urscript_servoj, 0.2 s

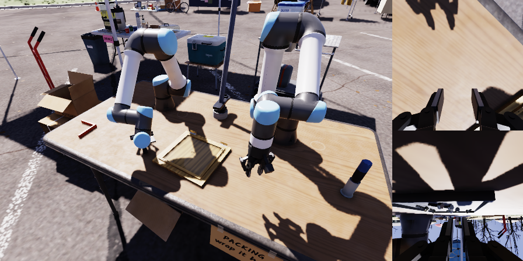R joints 13 33 101 79 119 -18, 440 -313 39, -60 -63 -50, 72 -69 0, 13. L joints -9 2 118 120 90 -150, 532 360 151, 0 0 -100, 63 -78 0, 40. Camera 1122 430 773, -70 -39 -60, -47 88 -3
servoj([0.2286, 0.5833, 1.7678, 1.3810, 2.0708, -0.3164]) # right
rq_move(218) # right
servoj([-0.1596, 0.0427, 2.0533, 2.0947, 1.5705, -2.6219]) # left
rq_move(136) # left

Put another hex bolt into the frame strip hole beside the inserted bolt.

servoj([0.2295, 0.5924, 1.7728, 1.3944, 2.0702, -0.3159]) # right
